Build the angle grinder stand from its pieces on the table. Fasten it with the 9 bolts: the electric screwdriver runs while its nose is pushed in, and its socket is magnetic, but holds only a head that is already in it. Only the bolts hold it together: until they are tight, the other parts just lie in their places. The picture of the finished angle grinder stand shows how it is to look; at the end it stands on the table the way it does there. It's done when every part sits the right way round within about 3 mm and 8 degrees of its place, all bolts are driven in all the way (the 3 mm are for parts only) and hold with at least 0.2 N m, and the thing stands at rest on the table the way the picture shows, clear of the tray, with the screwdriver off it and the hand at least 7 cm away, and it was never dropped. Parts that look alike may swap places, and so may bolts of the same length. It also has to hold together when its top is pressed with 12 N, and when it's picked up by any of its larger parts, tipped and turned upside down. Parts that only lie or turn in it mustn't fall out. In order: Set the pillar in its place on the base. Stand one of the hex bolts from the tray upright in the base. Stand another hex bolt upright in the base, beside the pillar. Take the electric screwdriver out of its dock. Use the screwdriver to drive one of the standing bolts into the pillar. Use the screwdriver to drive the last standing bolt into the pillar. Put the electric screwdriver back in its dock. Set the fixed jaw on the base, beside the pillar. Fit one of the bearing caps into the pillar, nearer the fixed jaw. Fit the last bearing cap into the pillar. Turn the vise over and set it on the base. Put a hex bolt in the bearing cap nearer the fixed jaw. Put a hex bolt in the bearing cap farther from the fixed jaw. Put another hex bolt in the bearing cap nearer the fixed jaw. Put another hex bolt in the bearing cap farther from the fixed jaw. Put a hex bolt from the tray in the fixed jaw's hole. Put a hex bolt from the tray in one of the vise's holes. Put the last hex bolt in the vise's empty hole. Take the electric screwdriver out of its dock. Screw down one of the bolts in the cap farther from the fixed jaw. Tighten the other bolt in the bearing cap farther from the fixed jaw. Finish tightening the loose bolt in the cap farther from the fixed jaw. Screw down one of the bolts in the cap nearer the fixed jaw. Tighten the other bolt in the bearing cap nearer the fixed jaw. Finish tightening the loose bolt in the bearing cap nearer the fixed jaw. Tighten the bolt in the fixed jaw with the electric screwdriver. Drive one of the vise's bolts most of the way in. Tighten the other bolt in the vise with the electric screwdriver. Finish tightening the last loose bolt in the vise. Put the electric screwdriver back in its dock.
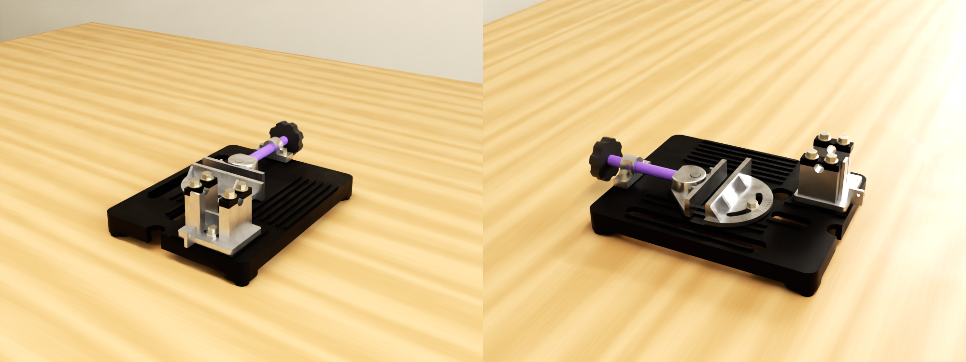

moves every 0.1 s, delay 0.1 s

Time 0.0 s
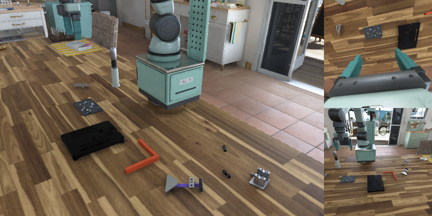C528 R411564524500600500557500418094e482469543

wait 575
R500501494500499500500
R501503484499497499495
R501507470498494499500
R502511457498491498491
R503512451497489498500
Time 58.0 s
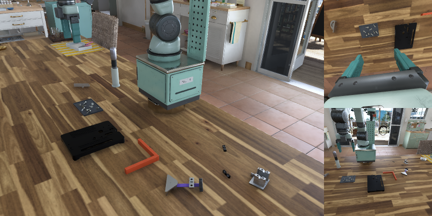C528 R411566516501600498562498422085e480469541

R504511448497488498496
R506512447497488498500
R509516445497488498497
R513517445497488499500
R517516445498488499496
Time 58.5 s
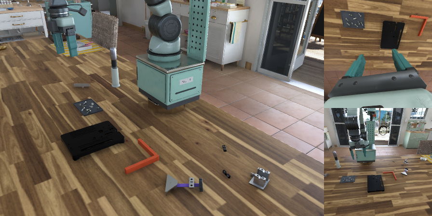C528 R414573488505600494577492437078e471474532

R519515446498488499500
R519515450498489499497
R521516453498489499500
R526517451499489499496
R530517452499489499500
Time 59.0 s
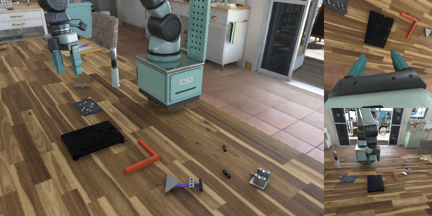C528 R424582461509599493589489455067e465480519

R531516455499489500497
R534517458498489500500
R537516460498489500500
R536516464499489500500
R537518464499488500496
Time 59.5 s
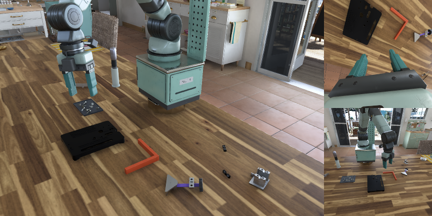C528 R443591436511599494596488476064e465489503

R539519466499489500500
R542519469499489501500
R545517471499489501500
R546515473499489501500
R546515474499489501500
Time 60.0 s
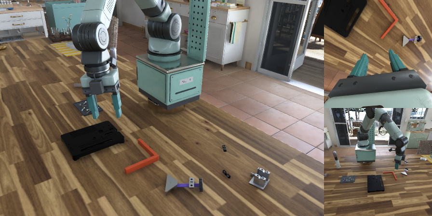C528 R463600421511599495599489494060e470495492

R547515476499489501500
R549517478499488500500
R551517480498488500500
R552518483498488501500
R554517486499489501500
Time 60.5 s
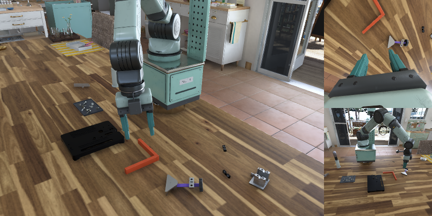C528 R491609408511599495598490517060e482505478

R552516488499489501500
R552517489499488501500
R551517492498488501500
R554517495498488501500
R551516497498489501500
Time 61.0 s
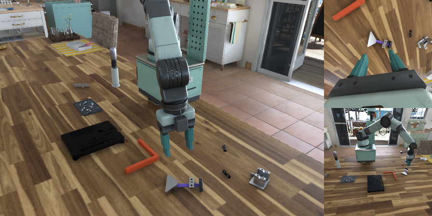C528 R515617402510599495593493536060e493511471

R553517499499489501500
R552516500498489501500
R555517503498488501500
R554517505498488501500
R554516508498488501500
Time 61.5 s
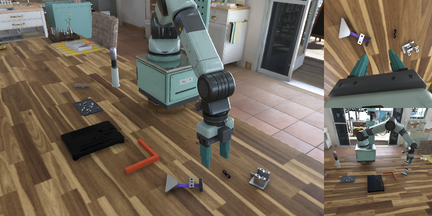C528 R543626402508599495584496554060e509519466

R551515511498488501500
R552516513499488501500
R551517514499488501500
R547515514498489501500
R538511511498491500500
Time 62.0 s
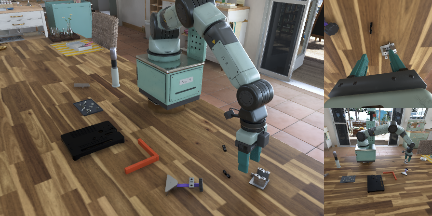C528 R573635408507600494569500573060e529529466

R528508507499494500500
R514504502
R506502501500499500500
hold
hold
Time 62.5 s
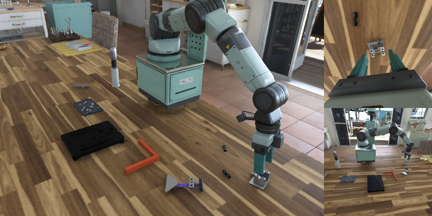C528 R580637410508599493564500576060e534532466

R500499500
hold
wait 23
R500501500
R499506500
R499513500
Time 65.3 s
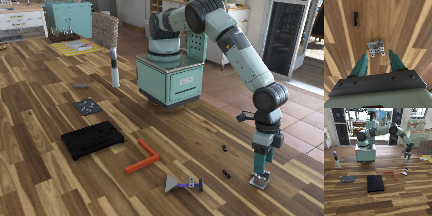C528 R580637410508599493565500576060e534532466

R498518500
R498520499
R499518498
R500515499
R501510500
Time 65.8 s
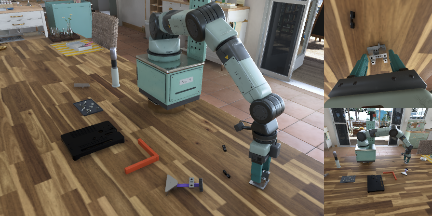C528 R580647410508599493565500576060e535539465

R501507500
R501504500
R501503500
hold
hold
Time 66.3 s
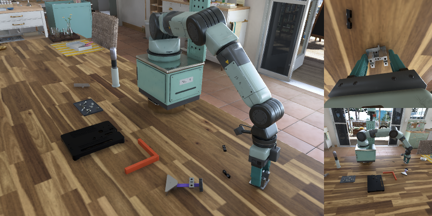C528 R580649410508599493565500576060e536541465

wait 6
R500500500500500500460
R500500500500500500460
R500500500500500500460
R500500500500500500460
R500500501500500500490
R500500500500500500490
R500500500500500500490
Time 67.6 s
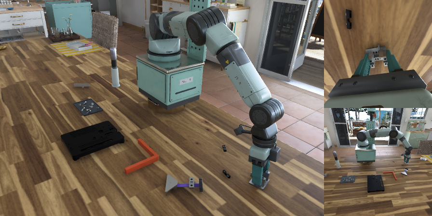C528 R580649410508599493565500576046e536541465

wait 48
R500495500
R500487500
R498479501
R495474502500501500500
R487477504500503500500
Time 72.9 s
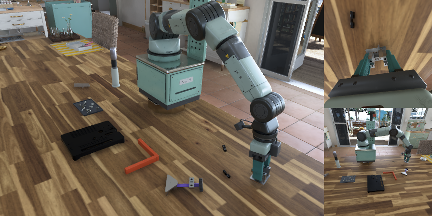C528 R580643410508599493565500576046e535537465

R478485507501505500500
R466493511501507500500
R457496515501509501500
R450497519501511501500
R450498520501512501500
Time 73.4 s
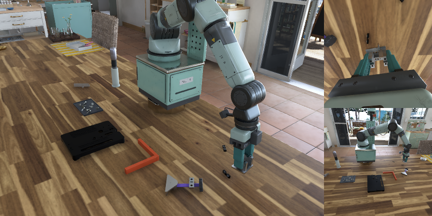C528 R564637416506600493574500568046e527523467

R449499519501512500500
R450501518501513500500
R450501517501514501500
R450500518501515501500
R447499518501516500500
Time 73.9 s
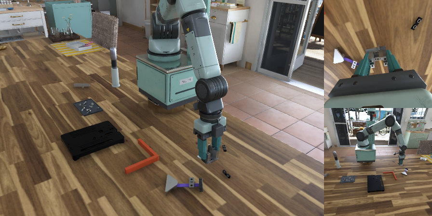C528 R537637426504600493588500548046e516512471

R449499516501516500500
R446499515501518501500
R448500513501518501500
R446500511501519501500
R446499508501520501500
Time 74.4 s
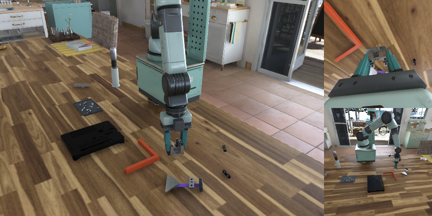C528 R510637435502600493598500519046e503506474

R447498506500521501500
R446499506500521501500
R445500508500521500500
R445501510500521500500
R449500517499521501500
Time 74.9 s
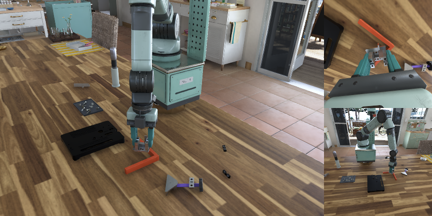C528 R479637440498600494597500477046e485504477

R453499525499521501500
R458498533499521501500
R463498537500520501500
R468498541499519501500
R469496545499520501500
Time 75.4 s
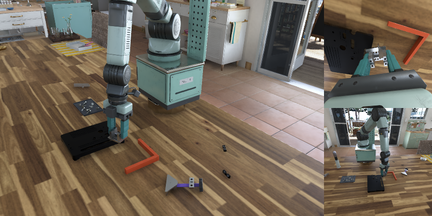C528 R459636455495600494584501446046e476501483

R472497548499521500500
R476498547499520500500
R481500543499518501500
R485501534499514501500
R491504521500509500500
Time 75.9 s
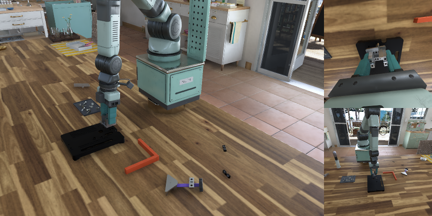C528 R447636480491599494559500419046e463497494

R495508509500504500500
R499508503
hold
R500501500
hold
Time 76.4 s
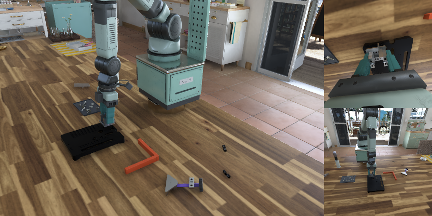C528 R445638483491599494556500417046e461499494

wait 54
R500501500
R499506501
R499509501
R499508501
R499505500
R498503500
